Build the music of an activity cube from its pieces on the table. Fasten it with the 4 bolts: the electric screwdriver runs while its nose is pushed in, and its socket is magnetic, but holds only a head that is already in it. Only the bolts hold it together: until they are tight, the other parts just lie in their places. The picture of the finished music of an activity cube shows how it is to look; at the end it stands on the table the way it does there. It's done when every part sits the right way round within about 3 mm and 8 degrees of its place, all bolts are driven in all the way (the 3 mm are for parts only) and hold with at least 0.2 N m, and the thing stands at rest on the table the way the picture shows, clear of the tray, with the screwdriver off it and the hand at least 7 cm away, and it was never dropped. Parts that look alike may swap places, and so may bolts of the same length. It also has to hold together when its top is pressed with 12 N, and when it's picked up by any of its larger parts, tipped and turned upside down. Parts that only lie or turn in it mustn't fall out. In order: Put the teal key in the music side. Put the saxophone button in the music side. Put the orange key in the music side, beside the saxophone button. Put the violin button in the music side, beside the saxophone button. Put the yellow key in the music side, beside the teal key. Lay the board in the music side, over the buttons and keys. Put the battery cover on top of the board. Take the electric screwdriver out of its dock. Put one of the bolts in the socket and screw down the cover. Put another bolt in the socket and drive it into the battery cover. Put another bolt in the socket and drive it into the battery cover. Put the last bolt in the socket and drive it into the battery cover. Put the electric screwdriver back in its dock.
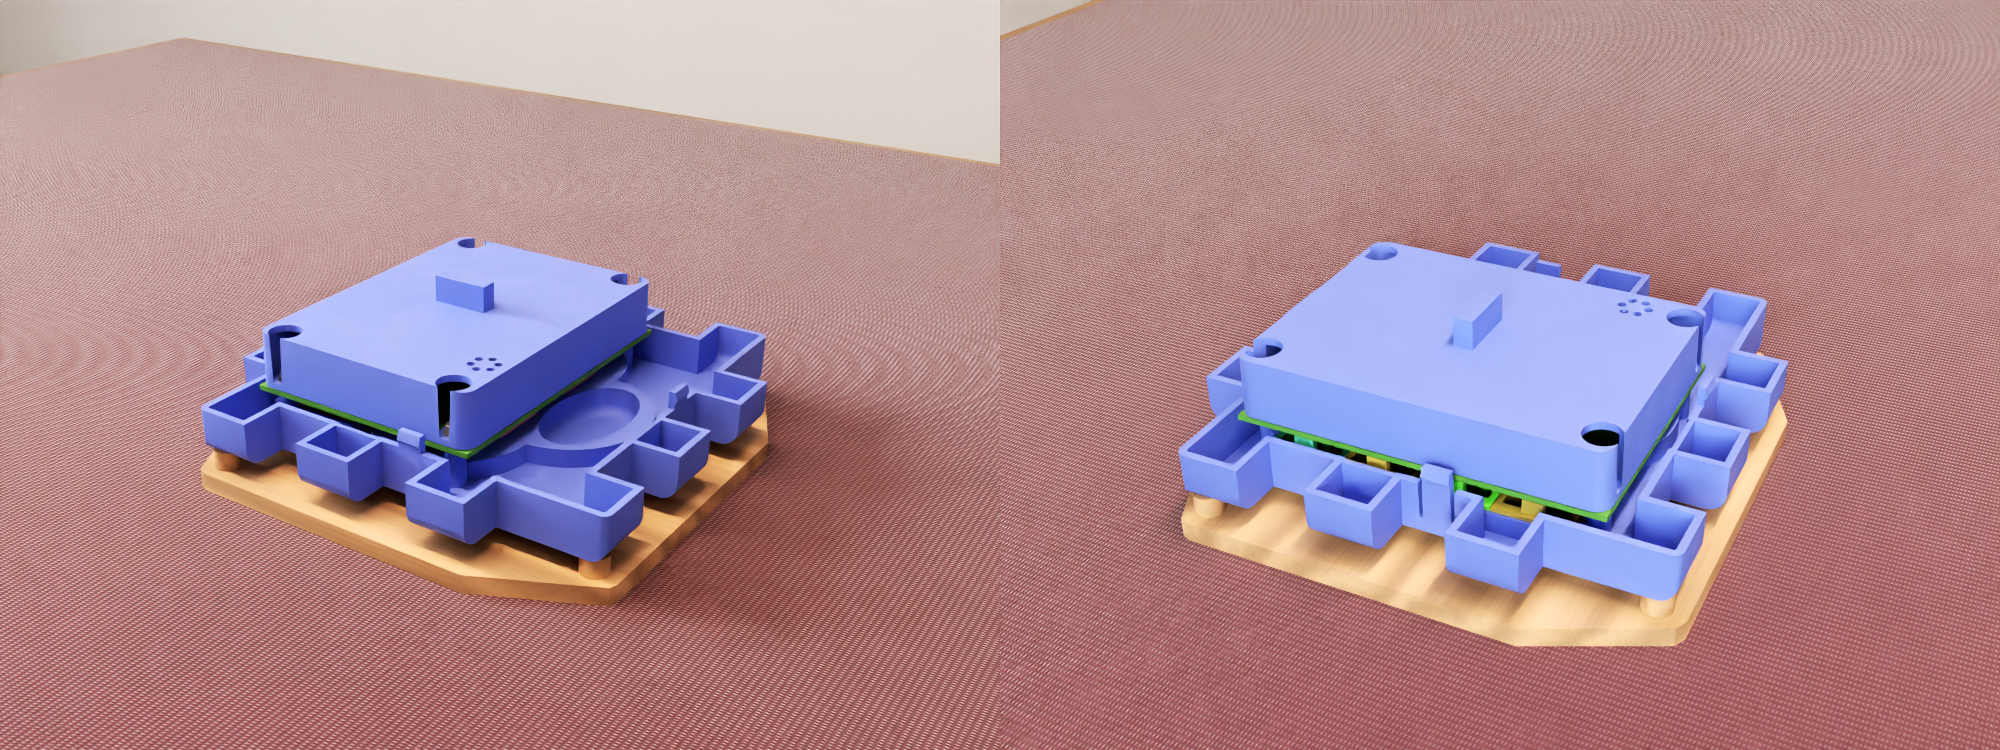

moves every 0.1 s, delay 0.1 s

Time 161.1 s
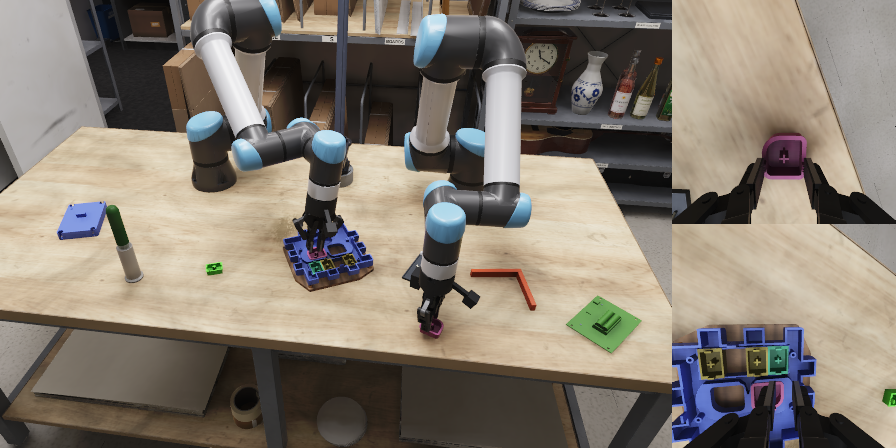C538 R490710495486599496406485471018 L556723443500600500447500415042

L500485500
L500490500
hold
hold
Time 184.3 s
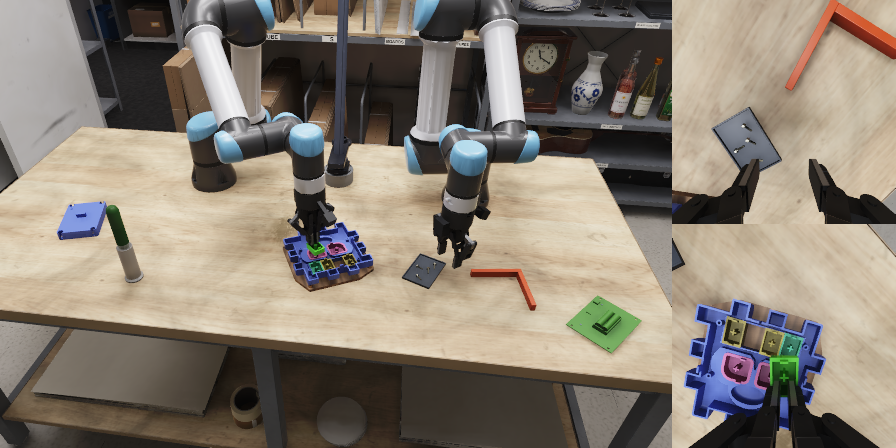C538 R491707499502600500414502449007 L576709480498600501545501411052

R536513503500517499500 L549499478500497499500
R521516502500510499500 L548498478500496499500
R508517500500505499500 L549499478500496499500
R501511499 L549499479500497499500
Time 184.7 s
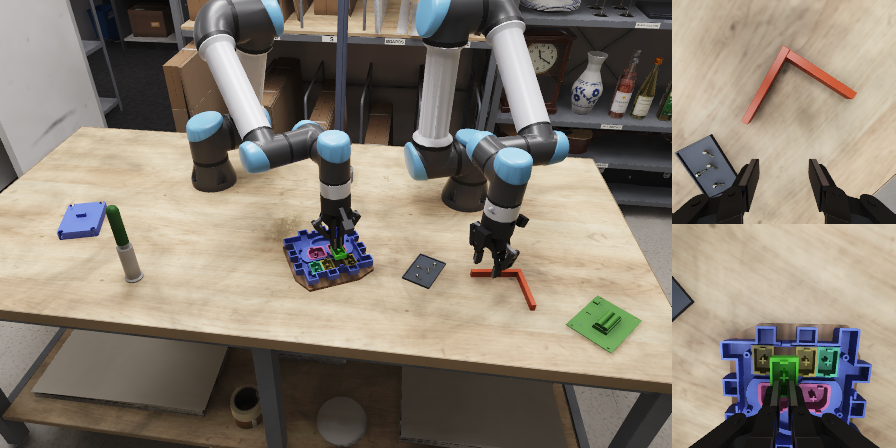C538 R504712500502600500405502469007 L597709470498600501550502413052

R500504499 L549499482500497499500
L551498482500497499500
L551499482500497499500
L550500481500497499500
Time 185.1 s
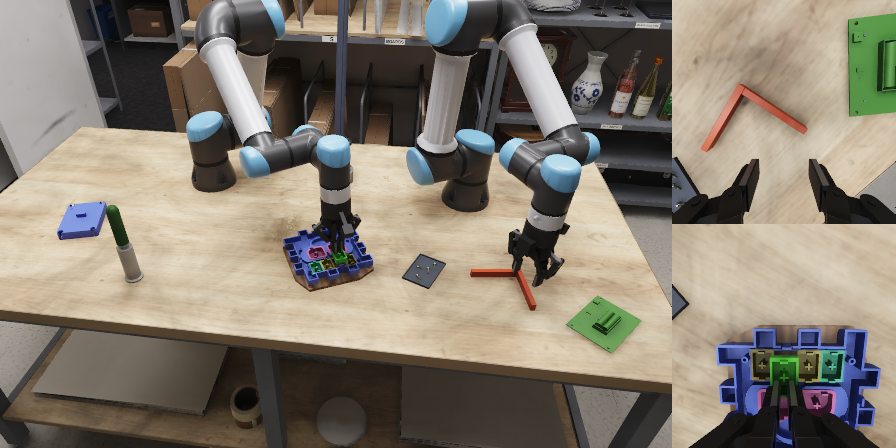C538 R504714500503600500405503470007 L618708461498600501554502416052

L548501481500497499500
L548502482500497499500
L551502482499496499500
L551501481499497499500
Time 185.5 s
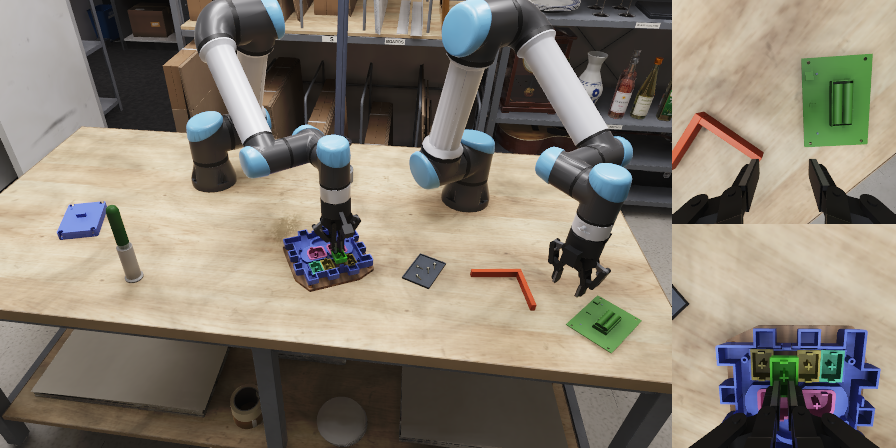C538 R504714500503600500405503470007 L640709452499600501558502418052

L548501481500497500500
L541510483500497500500
L531518486500498499500
L517522493
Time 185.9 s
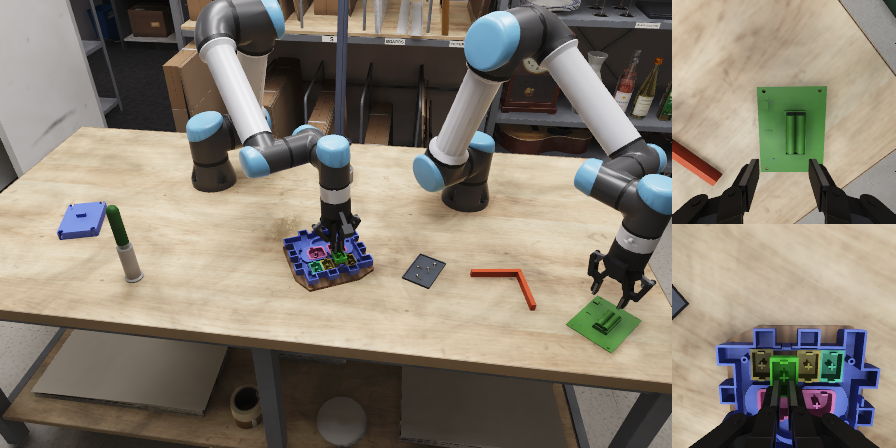C538 R504714500503600500405503470007 L659711444498600501561502421052

L506519498
L500512500
L499504500
hold
